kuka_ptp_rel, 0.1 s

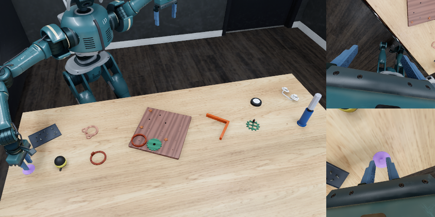R joints 88 77 -109 60 -80 72 -63, 402 -640 43, 0 0 -100, 69 -72 0, 28. L joints 136 44 -99 86 123 -115 47, 413 246 447, 0 0 -100, 0 -100 0, 110. Torso joints 335. Base. Camera 1288 -620 1044, -50 48 -72, 70 72 -1

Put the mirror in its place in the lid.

R: PTP_REL {A1 -0.92, A2 -0.25, A3 -0.11, A4 -0.77, A5 0.65, A6 -0.81, A7 -0.67}
